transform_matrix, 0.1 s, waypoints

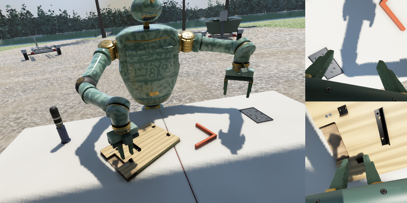R 597 -190 59, -1 -1 -100, -47 88 -1, 29. L 459 359 185, 0 -1 -100, -62 -78 1, 88. Base. Camera 1126 -124 534, -89 10 -44, 15 98 -9
right matrix: -0.883 -0.469 -0.008 0.597 -0.469 0.883 -0.014 -0.190 0.014 -0.008 -1.000 0.059; gripper: 0.029
left matrix: 0.782 -0.624 -0.005 0.459 -0.624 -0.782 -0.006 0.359 0.000 0.007 -1.000 0.185; gripper: 0.088
base: 0.000 0.000 0.000

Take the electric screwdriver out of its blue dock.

right matrix: -1.000 -0.004 -0.017 0.554 -0.004 1.000 -0.009 -0.249 0.017 -0.009 -1.000 0.096; gripper: 0.036
left matrix: 0.899 -0.437 0.003 0.469 -0.437 -0.899 0.000 0.448 0.003 -0.001 -1.000 0.185; gripper: 0.096
base: 0.000 0.000 0.001
